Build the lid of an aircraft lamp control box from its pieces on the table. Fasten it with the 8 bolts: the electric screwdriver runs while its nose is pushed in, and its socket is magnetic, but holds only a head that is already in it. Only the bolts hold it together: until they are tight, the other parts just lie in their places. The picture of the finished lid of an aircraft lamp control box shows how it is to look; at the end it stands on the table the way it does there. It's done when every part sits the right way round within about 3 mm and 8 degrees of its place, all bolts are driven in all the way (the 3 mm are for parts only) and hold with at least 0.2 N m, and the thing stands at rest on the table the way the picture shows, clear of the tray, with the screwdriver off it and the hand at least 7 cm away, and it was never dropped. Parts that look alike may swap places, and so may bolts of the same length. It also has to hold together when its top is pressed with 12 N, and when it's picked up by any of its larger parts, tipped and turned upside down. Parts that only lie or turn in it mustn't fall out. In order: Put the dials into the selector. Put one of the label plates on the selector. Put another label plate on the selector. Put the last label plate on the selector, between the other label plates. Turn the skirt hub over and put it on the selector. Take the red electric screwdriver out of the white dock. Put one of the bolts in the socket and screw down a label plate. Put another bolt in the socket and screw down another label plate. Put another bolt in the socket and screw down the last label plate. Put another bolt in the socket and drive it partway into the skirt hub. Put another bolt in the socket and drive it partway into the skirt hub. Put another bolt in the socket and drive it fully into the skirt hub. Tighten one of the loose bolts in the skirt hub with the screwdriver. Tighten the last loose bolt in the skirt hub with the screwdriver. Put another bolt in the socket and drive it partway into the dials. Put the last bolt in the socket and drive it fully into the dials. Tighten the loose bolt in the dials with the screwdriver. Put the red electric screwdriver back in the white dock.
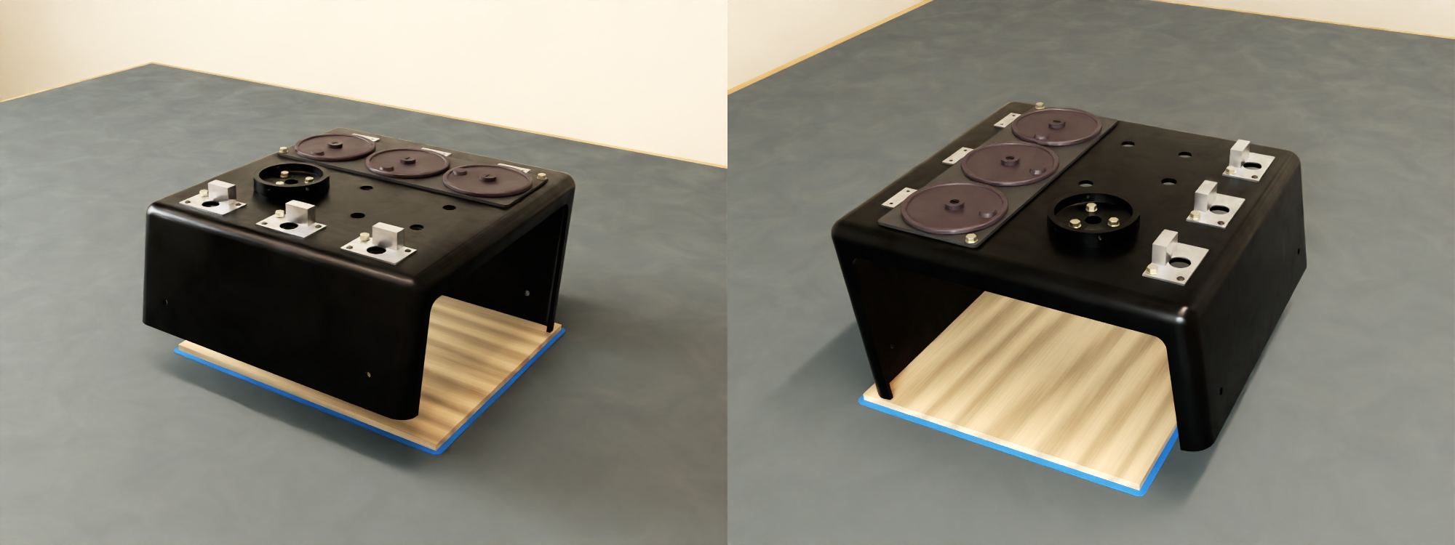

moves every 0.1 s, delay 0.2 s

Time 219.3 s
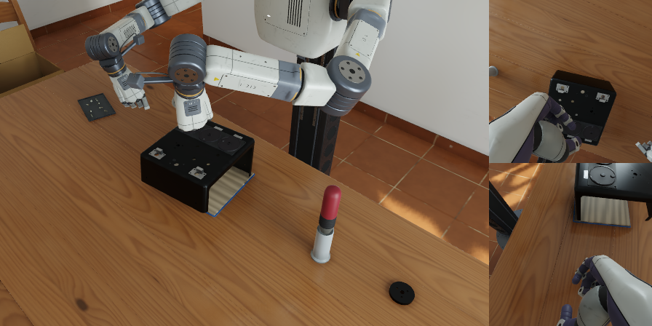C541 R413686545499580560555550434022t517521607i517572607m506544574r490540566l479539559e421639605 L462638454475550583482414547004t515467624i516440626m506456574r490460566l479461559e548613441

R481511551494495487500e503487533
R480511552491497488500
R480511552488499490500
R481512552486500492500
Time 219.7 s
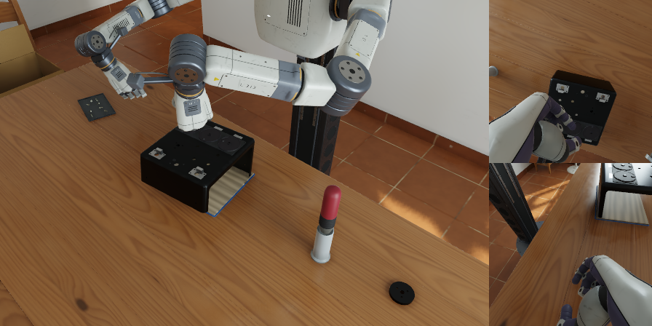C541 R405690565511583555569534436022t517521607i517572607m506544574r490540566l479539559e422635618 L462638454475550583482414547004t515467624i516440626m506456574r490460566l479461559e548613441

R482511550485501493500
R484510545486501493500
R487508537489501494500
R491506526493501496500
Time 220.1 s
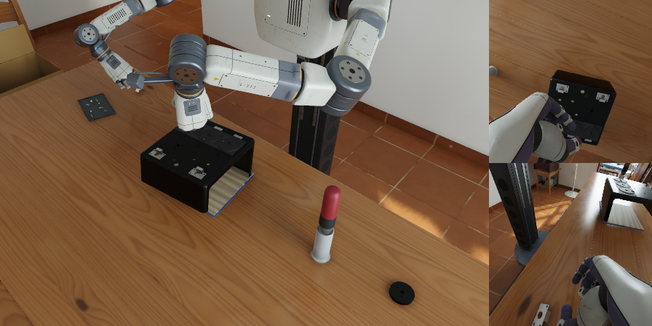C541 R398695585521590537571512431022t517521607i517572607m506544574r490540566l479539559e425630632 L462638455475550583482414547004t515467624i516440626m506456574r490460566l479461559e548613441

R494503515496500498500
R497502507
hold
R500500500500500500500
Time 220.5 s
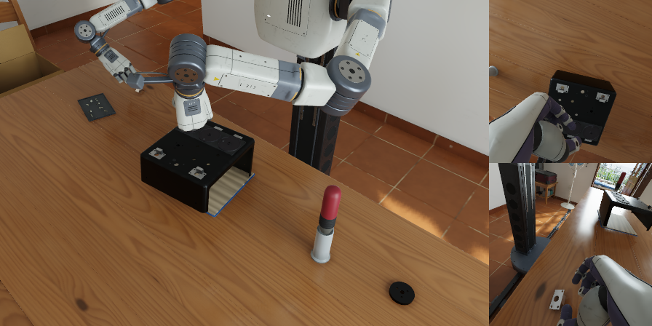C541 R395697594526592528571501430022t517521607i517572607m506544574r490540566l479539559e427628635 L462638454475550583482414547004t515467624i516440626m506456574r490460566l479461559e548613441

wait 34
R500502500
R501507498500498500500
R502514495500497500500
R503522493500495500500
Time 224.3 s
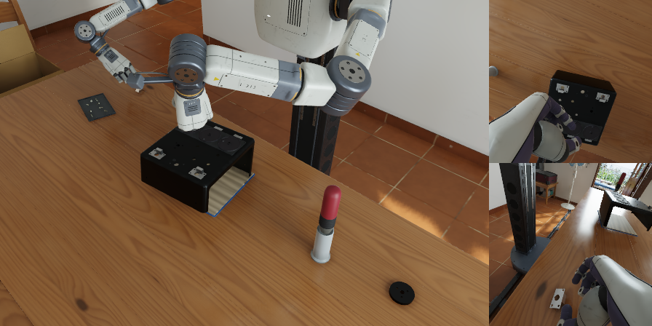C541 R395698594526592528571501430022t517521607i517572607m506544574r490540566l479539559e427629635 L462638454475550583482414547004t515467624i516440626m506456574r490460566l479461559e548613441

R503526493500494500500
R504523496
R503517500500498500500
R503513503
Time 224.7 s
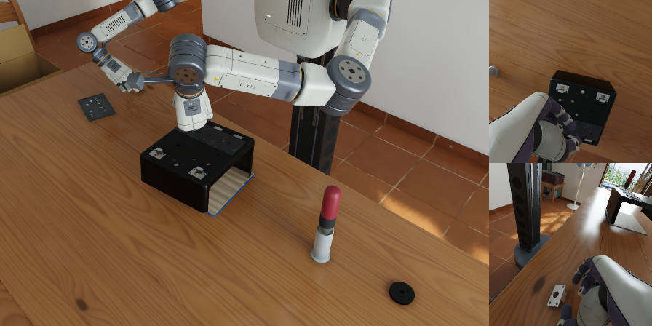C541 R396707592525592530576501435022t517521607i517572607m506544574r490540566l479539559e426634630 L462638454475551583481414547004t515467624i516440626m506456574r490460566l479461559e548613441

R503510503
R502507502
R501505501
hold
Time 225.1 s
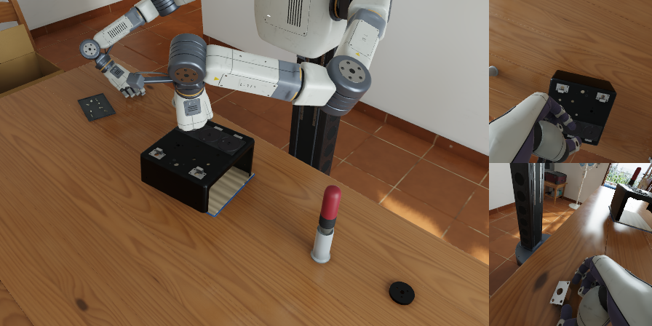C541 R397712593524592530577501436022t517521607i517572607m506544574r490540566l479539559e427637629 L462638454475551583482414547004t515467624i516440626m506456574r490460566l479461559e548612441

hold
Rt500505500i500495500
hold
hold
Rt500503500i500497500
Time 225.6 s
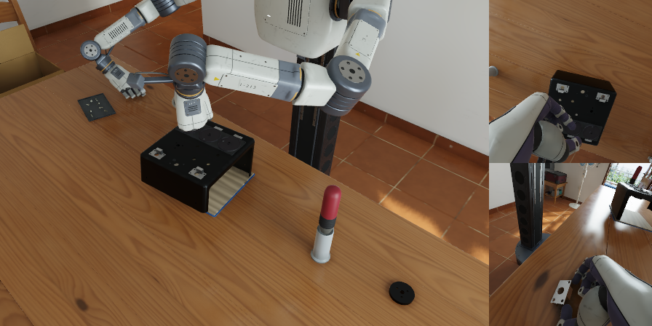C541 R397713593524592530577501436021t517522606i517571607m506544574r490540566l479539559e427637629 L462638454475550583482414547004t515467624i516440626m506456574r490460566l479461559e548613441

hold
Rt500502500
Rt500499500i500499500
Rt500502499i501496499m500500499r500500498l500500499
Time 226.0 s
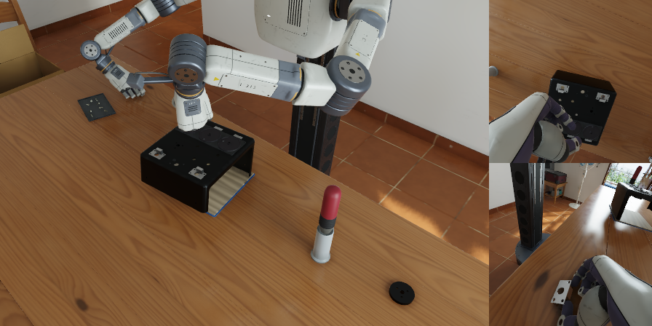C541 R397713593524592530577501436013t517527606i517566608m506544574r490540566l479539559e427637629 L462638454475550583482414547004t515467624i516440626m506456574r490460566l479461559e548613441

Rt500503498i501494498m500500497r500500497l500500497
Rt500506498i501493497l501500497
Rt501506498i501494498m500500497r500500497
Rm500500497r500500497l501501498
Rt501505499i501495499m500500497l500500498
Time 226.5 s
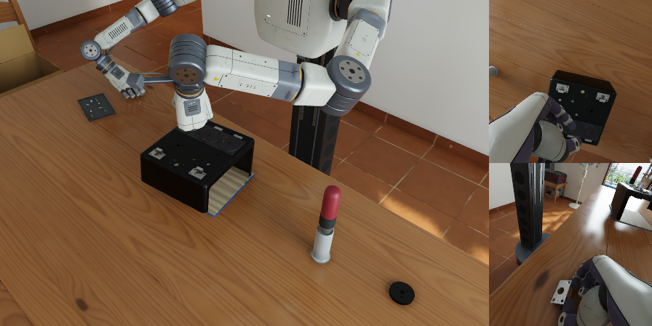C541 R397713593524592530577501436007t517530605i518561606m506543571r491540563l479539557e427637629 L462638454475550583482414547004t515467624i516440626m506456574r490460566l479461559e548613441

Rm500500497r500500497l500500498
Rt500505498i501494498m500500497l500500498
Rm500500497r499500497l500501498
Rm500500497r499501498l500501498
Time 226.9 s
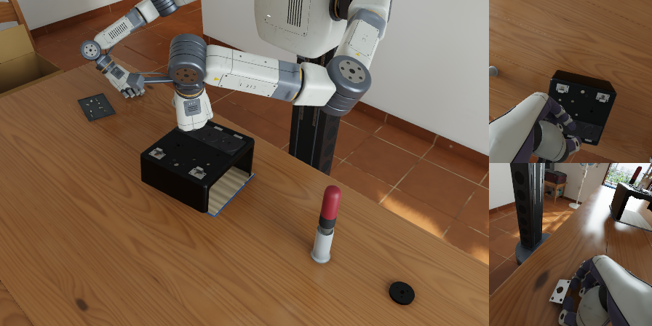C541 R397713593524592530577501436005t518532606i519560607m506544568r491540560l479540555e427637629 L462638454475550583482414547004t515467624i516440626m506456574r490460566l479461559e548612441

Rl500501498
Ri501493497m500501498r500501499
Rr500501499l500501499
Rm500501499r500501499
Rr500501499
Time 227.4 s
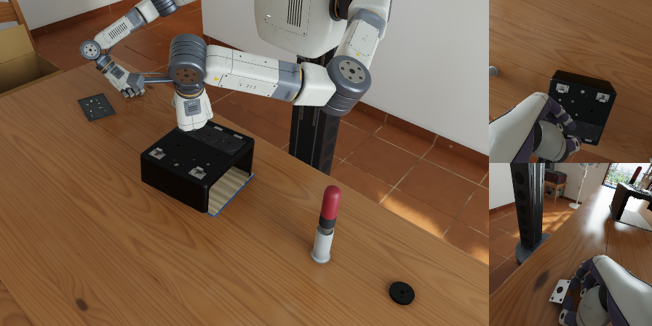C541 R397713593524592530577501436005t518532606i519560607m506544563r490541557l479541552e427637629 L462638454475550583482414547004t515467624i516440626m506456574r490460566l479461559e548613441

Rr500501499
Rr500502499
hold
R501499500
R501496500
R500487501
R500477500
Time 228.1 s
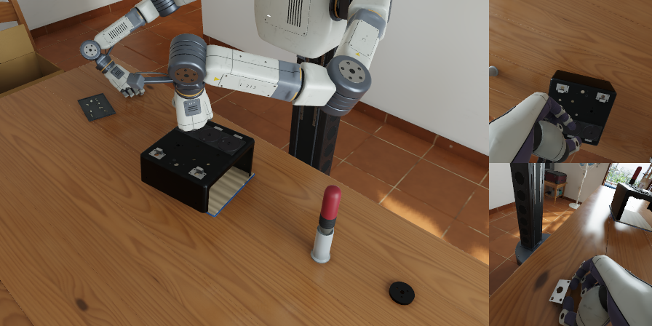C541 R397712593524592530577501436005t518532606i518560607m506545563r490543556l478542551e427637629 L462638454475550583482414547004t515467624i516440626m506456574r490460566l479461559e548613441

R500473500t499505497
R500475500
R499483501
hold
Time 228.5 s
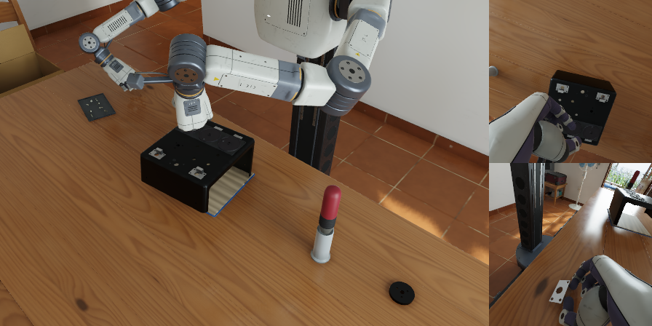C541 R397705593524592530577501436005t518532606i518560607m506545563r490543556l478542551e427633632 L462638454475550583482414547004t515467624i516440626m506456574r490460566l479461559e548612441

R500499500
hold
hold
hold
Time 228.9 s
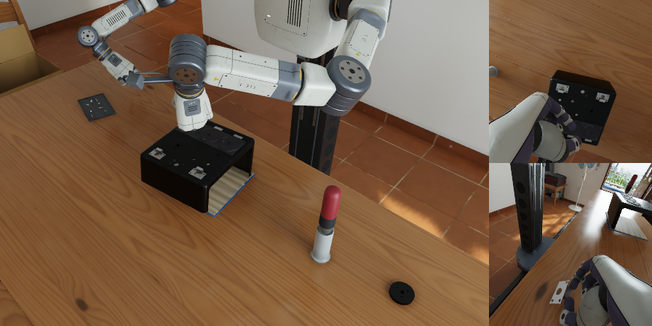C541 R397700593524592530577501436005t517532606i518560607m506545563r490543556l478542551e427631634 L462638454475550583481414547004t515467624i516440626m506456574r490460566l479461559e548613441

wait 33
R501499499 Lt500506500i499493499
R503497495498499500500 L500500501500502502500t500509500i499491499
R507494489496498501500e500493505 L501499503499504505500i499492500
R513490481493497502500 L502498504498508509500t500504500
R518485473490496502500 L502497506496513513500
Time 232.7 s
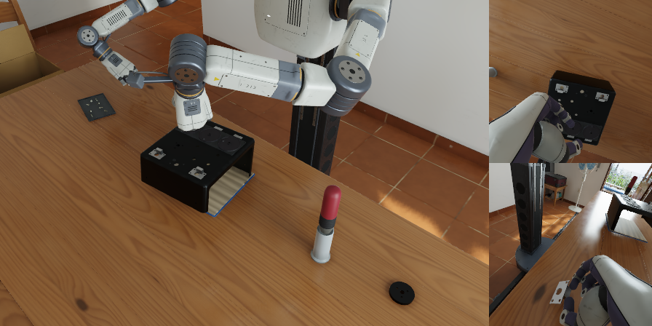C541 R398700592524593528577500436005t517532606i518560607m506545563r490543556l478542551e427631634 L462638455476550583484413548013t515473624i515433625m506456574r490460566l479461559e548613441

R523481467487495502500 L503497507496516517500
R525478462485495502500t501505497 L503497509495518519500
R527477460484495502500 L503497509495519520500
R527477459484495502500 L503497511495519520500
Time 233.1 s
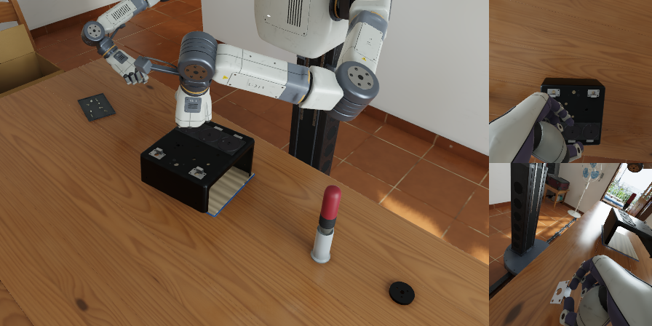C541 R405694580519597516581493442005t517532606i518560607m506545563r490543556l478542551e428627638 L463637457482550585510415552017t515476624i515431626m506456574r490460566l479461559e553615440

R527478459484494502500t500505497 L503497511495518520500
R526478460484494503500 L503497510495518519500
R527479460484494503500 L503496509495519519500
R527479459484495502500e499506495 L503496510496519520500
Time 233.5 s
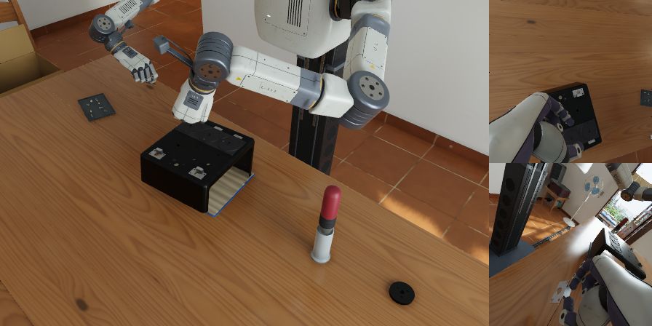C541 R416684562515599496586484451005t518532606i518560607m506545563r490543556l478542551e428626640 L465635462490553584547428551017t515476624i515431626m506456574r490460566l479461559e559620439

R527478459484495502500 L503496511496519520500
R526478459484495502500 L503497511495519520500
R527479459484494502500 L503497511495519520500
R526479460484494503500 L503497510495518519500
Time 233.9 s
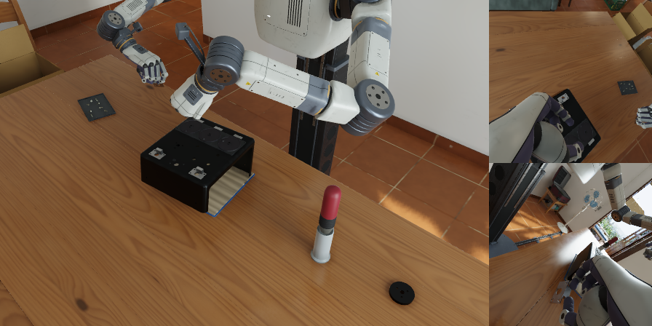C541 R427675544513596475590478462005t518532606i518560607m506545563r490543556l478542551e428628637 L466634466498557582576448538017t515476624i515431626m506456574r490460566l479461559e563625439

R527478460484494503500 L503496509496517517500
R527479460484495503500 L502497508497514515500
R527478459484494502500e498519474 L502498506498510511500
R527478459484494502500 L501499504498506507500
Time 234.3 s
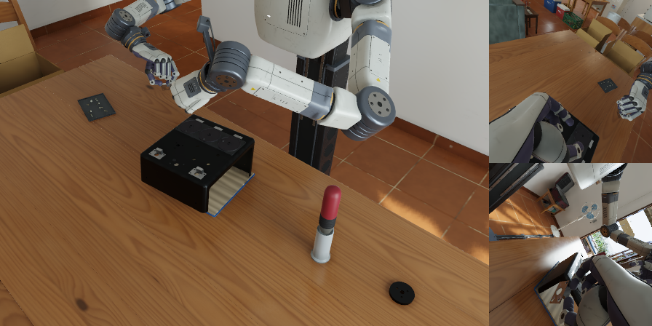C541 R438666527512589456594475475005t518532606i518560607m506545563r490543556l478542551e427636630 L468633470502562578594472519017t515476624i515431626m506456574r490460566l479461559e565630441

R527478459484494502500
R526480460484494503500
R526480460484495503500
R527479459484495503500
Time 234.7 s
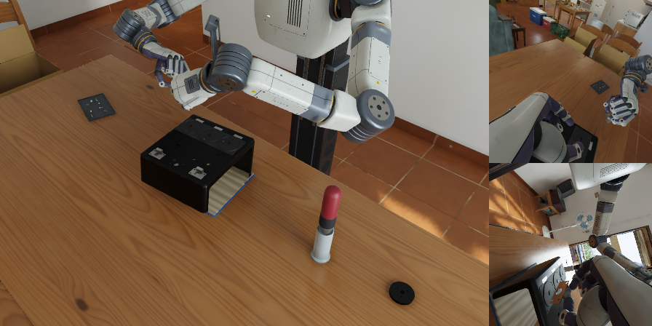C541 R450657509514578438596474489005t518532606i518560607m506545563r490543556l478542551e427644618 L468633471503564576597481512017t515476624i515431626m506456574r490460566l479461559e565632442

R526479459484494503500
R525480461484494502500e504511462
R523483465486495502500 Le502497499
R520486471488496502500
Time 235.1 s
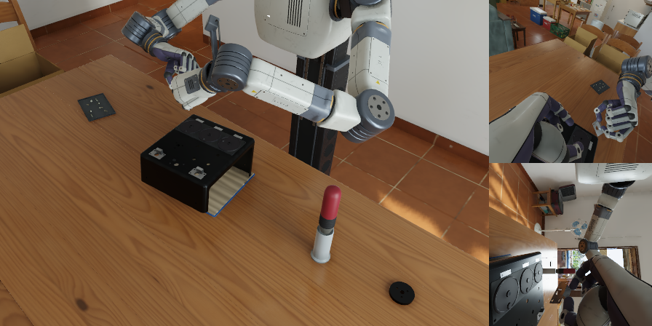C541 R460648492516563424597477502005t518532606i518560607m506545563r490543556l478542551e428651602 L468633471503564577597481512017t515476624i515431626m506456574r490460566l479461559e565632442

R515489479491497502500
R509493487494498501500
R503497494
R501499498
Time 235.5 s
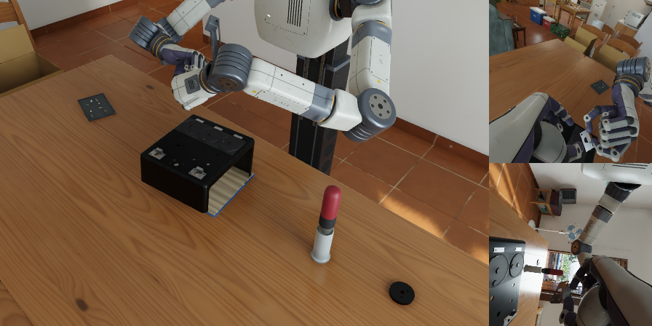C541 R468642481519551416598481511005t518532606i518560607m506545563r490543556l478542551e430654590 L468633471503564577597481512017t515476624i515431626m506456574r490460566l479461559e565631441

hold
Rt499505497
hold
hold
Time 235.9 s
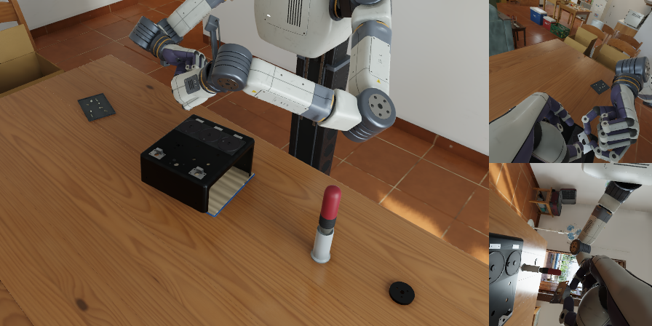C541 R469641480520550416598481511005t518532606i518560607m506545563r490543556l478542551e431654588 L468633471503564577597481513017t515476624i515431626m506456574r490460566l479461559e565632441

hold
hold
hold
hold
hold
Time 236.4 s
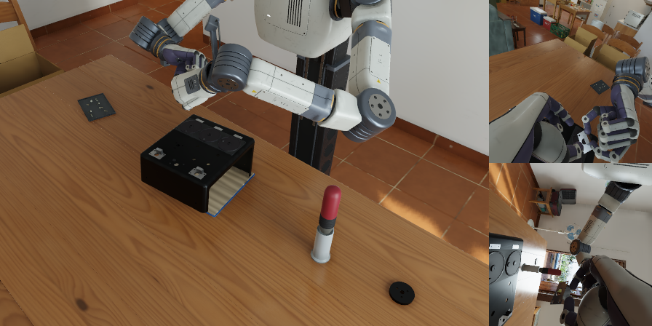C541 R469641480520550416598481511005t517533606i518560607m506545563r490543556l478542551e431654588 L468633471503564577597481513017t515476624i515431626m506456574r490460566l479461559e565632441

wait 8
Rt501505497
L500501501
L500502503499500500500
L501505506498500500500
L501509510497500501500
L501512513497500501500
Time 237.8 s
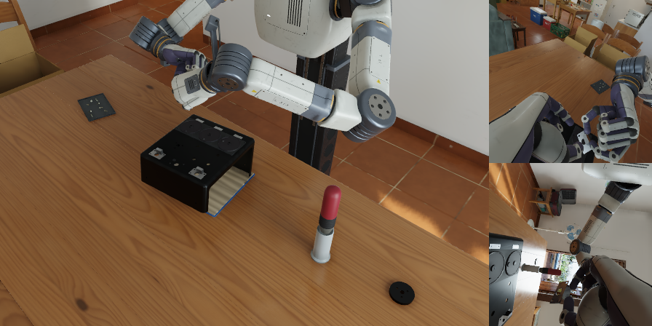C541 R469641480520550416598481511005t518532606i518560607m506545563r490543556l478542551e431654588 L468633472503565576597481513017t515476624i515431626m506456574r490460566l479461559e565632441

L501513515497500501500
Rt500505497 L500511514497500501500
L500510512498500500500
L500508509
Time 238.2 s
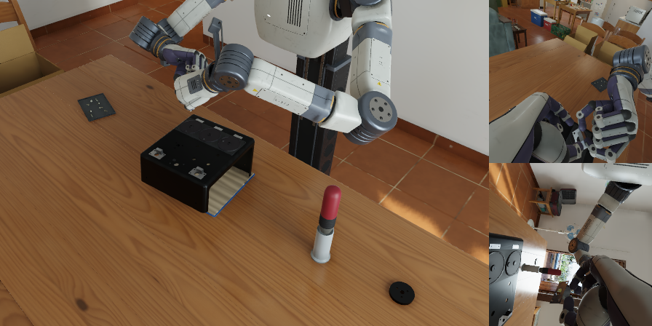C541 R469641480520550416598481512005t518532606i518560607m506545563r490543556l478542551e431654588 L468638477502568573598483513017t515476624i515431626m506456574r490460566l479461559e567634442

L500505506
L500504504
Ri501494497 L500503504
L500503503
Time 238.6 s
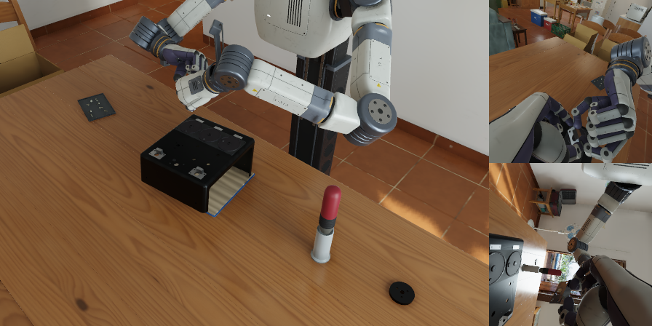C541 R469641480520550416598481512005t518532606i519560607m506545563r490543556l478542551e431654588 L468641480502569572598483514017t514476624i515431626m506456574r490460566l479461559e567636443

hold
L500501502t502499500
Lt503499500
Lt502498500i500503500
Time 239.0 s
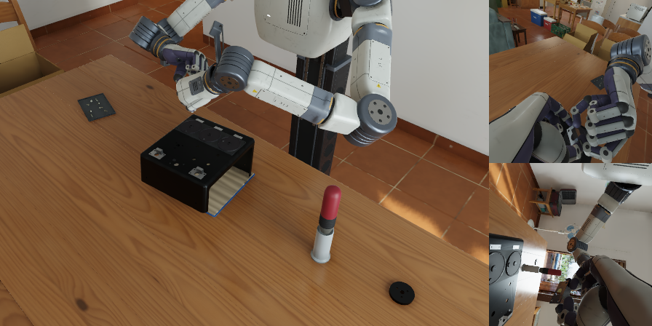C541 R469641480520550416598481512005t518532606i519560607m506545563r490543556l478542551e431654588 L468642481502569572598483514017t514476624i515431626m506456574r490460566l479461559e567636443

Lt502493499i501507499m500501499r500500499l500500499
Lt502489498i501511497m500500497r500500497l500500497
Lt502488498i501511497m500500497l501500497
Lt503489498i502511497m500500497r500500497
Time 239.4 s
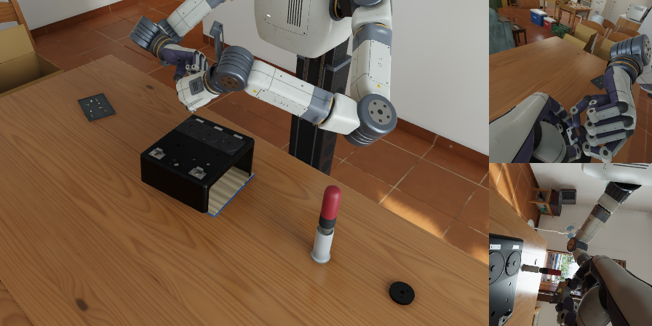C541 R469641480520550416598481512005t518532606i519560607m506545563r490543556l478542551e431654588 L468642481502569572598483514015t513475624i515433626m506457573r490460565l479461559e567636443

Rt500505497 Lt502496499i501504499m500500497r500500497l501499498
R500501499 Lt502495499i501504499m500500497l500500498
Lt502494499i500505499m500500497r500500497l500500498
Lt502492499m500500497r500499497l500500498
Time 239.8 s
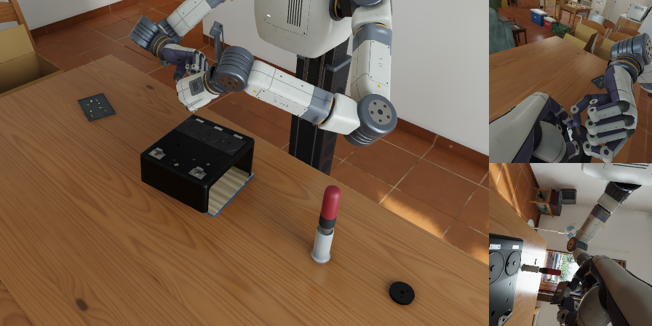C541 R469641480520550416598481512005t517533606i519560607m506545563r490543556l478542551e431654588 L468642481502569572598483514007t514470623i516439624m506456569r490460561l479460555e568636443

Lt502491498i501507498m500500497l500499498
Lt502490498i501508498m500500497r500499498l500499498
hold
Li501508498m500499498r500499498l500499499
Lt503490497i502509497l500499499
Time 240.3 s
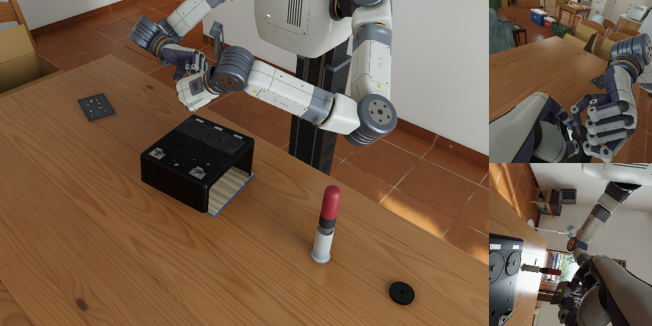C541 R468641480520550416598481512005t517533606i519560607m506545563r490543556l478542551e431654588 L468642481502569572598483514006t513469624i516440624m506456565r490459558l479459552e568636443

Lr499499499
Lr499499499
Li501509498
hold
Rt501504498i501494498 Lr500499500
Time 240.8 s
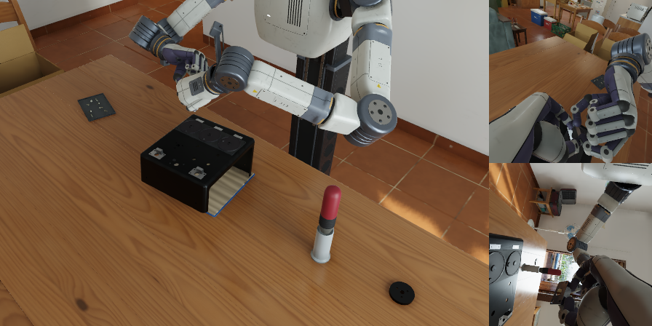C541 R468641480520550416598481511005t517533606i519560607m506545563r490543556l478542551e431654588 L468642481502569572597483514006t514469624i516440624m506455563r490458556l478458551e568636443

Rt500502499i500497499
Rt500499500i500501500
Rt500497501i500503500 Lt503489498
Rt500495501i500505500
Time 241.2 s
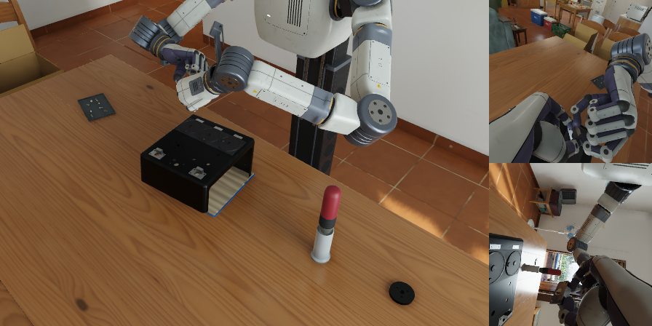C541 R468641480520550416598481511005t518533606i518560607m506545563r490543556l478542551e431654588 L468642481502569572598483514006t513469624i516440625m506455563r490457556l478458551e568636443

Rt499492502i499509501m500499504r500499502l500499501 Li502510497
Rt499491502i498510501m500500506r500498506l500499503 L500499501500500500500i502511496
Rt499491502i498509501m500500506r500498504l500499503 Lt502489497
Rt499492500i498506500m500500506r500497504l501498506
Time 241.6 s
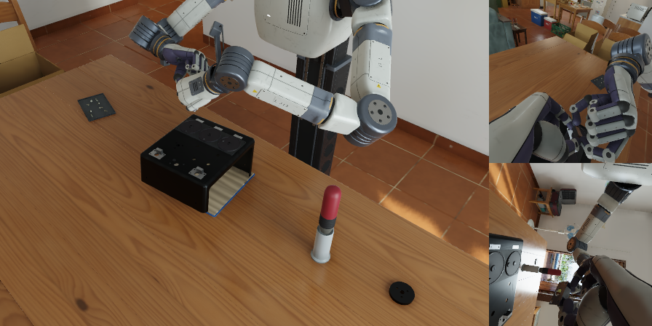C541 R469641480520550416598481512012t517528606i518566607m506544565r490543557l478541552e431654588 L468642481502569572598483514005t514467624i516439625m506455563r490457556l478458551e568636443

R499500502t500494500i500499500m500499505r500498504 Li501506498
R498498505m500499504l500500503
R500500500t500501500l500500502 L500500500i500503500
Rt500504500i500498500m500500501r500500502
